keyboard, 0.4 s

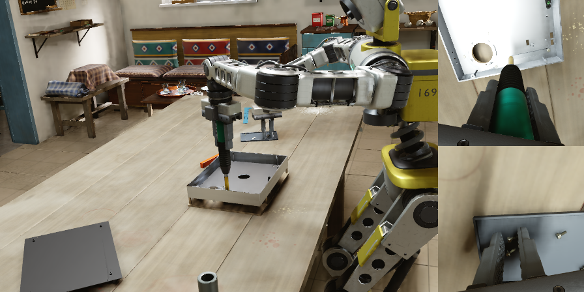R 147 631 1809, 0 100 0, -99 0 -14, 17. L -20 448 1240, 0 100 0, 67 0 -74, 31. Base. Camera 647, -3 34 94, 100 7 0

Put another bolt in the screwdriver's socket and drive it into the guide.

R> a1 x17 L> x31
